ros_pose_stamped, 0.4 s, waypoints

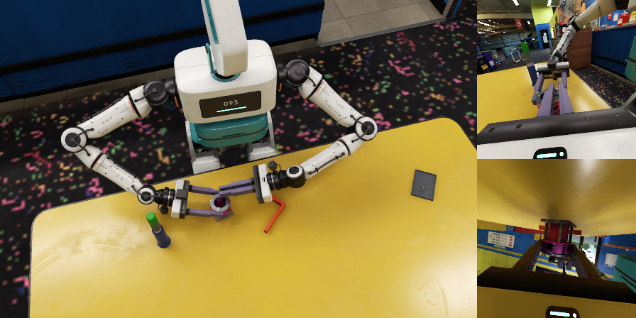R 367 -89 62, 21 95 -23, -98 21 0, 72. L 341 -73 103, -7 -98 -19, -100 7 0, 11. Base. Camera 1045 -69 1379, -54 5 -84, 16 99 -5
right_pose: {position: {x: 0.3673, y: -0.0890, z: 0.0619}, orientation: {x: -0.492, y: 0.610, z: 0.390, w: 0.483}}
right_gripper: {position: 0.0717}
left_pose: {position: {x: 0.3409, y: -0.0728, z: 0.1034}, orientation: {x: 0.525, y: -0.566, z: 0.433, w: 0.466}}
left_gripper: {position: 0.0106}
base: {forward: 0.0000, left: 0.0000, turn_left: 0.000}

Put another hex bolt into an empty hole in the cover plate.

right_pose: {position: {x: 0.3674, y: -0.0888, z: 0.0619}, orientation: {x: -0.492, y: 0.610, z: 0.390, w: 0.483}}
right_gripper: {position: 0.0652}
left_pose: {position: {x: 0.3401, y: -0.0721, z: 0.0998}, orientation: {x: 0.525, y: -0.566, z: 0.432, w: 0.465}}
left_gripper: {position: 0.0003}
base: {forward: 0.0000, left: 0.0002, turn_left: 0.000}
